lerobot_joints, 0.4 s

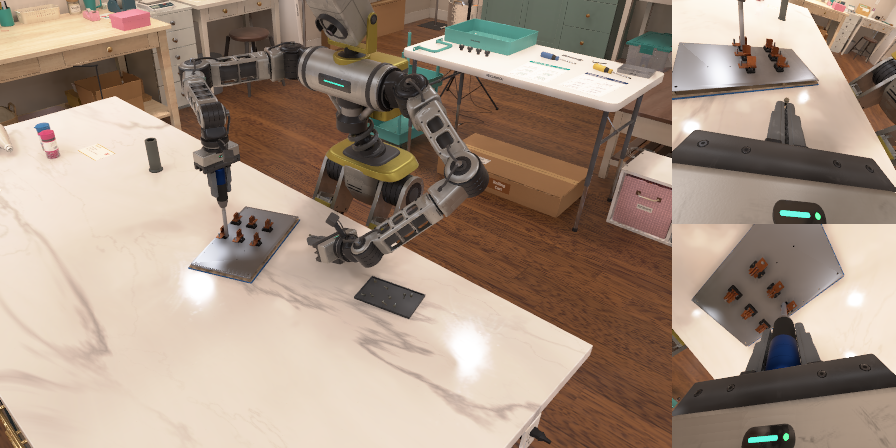R joints 89 28 -91 93 -91 88 -22, 462 -88 927, 1 1 -100, 100 -5 1, 31. L joints 59 61 -100 92 -17 52 -120, 361 149 820, -8 -94 -33, -100 9 0, 2. Torso joints 394. Base. Camera 1246 1035 1683, -62 -56 -54, -67 74 0
{"right_j1.pos": 88.9, "right_j2.pos": 27.8, "right_j3.pos": -90.7, "right_j4.pos": 93.2, "right_j5.pos": -91.1, "right_j6.pos": 88.2, "right_j7.pos": -21.7, "right_grip.pos": 28, "left_j1.pos": 59.3, "left_j2.pos": 61.3, "left_j3.pos": -100.1, "left_j4.pos": 92.2, "left_j5.pos": -16.8, "left_j6.pos": 52.0, "left_j7.pos": -120.4, "left_grip.pos": 2, "t1.pos": 393.5, "forward.pos": 0.0, "left.pos": 0.0, "turn_left.pos": 0.0}

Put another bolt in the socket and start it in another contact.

{"right_j1.pos": 92.4, "right_j2.pos": 27.0, "right_j3.pos": -88.3, "right_j4.pos": 93.2, "right_j5.pos": -87.7, "right_j6.pos": 92.0, "right_j7.pos": -23.3, "right_grip.pos": 0, "left_j1.pos": 59.3, "left_j2.pos": 61.3, "left_j3.pos": -100.1, "left_j4.pos": 92.2, "left_j5.pos": -16.7, "left_j6.pos": 52.0, "left_j7.pos": -120.4, "left_grip.pos": 0, "t1.pos": 393.7, "forward.pos": 0.1, "left.pos": -0.1, "turn_left.pos": 0.0}
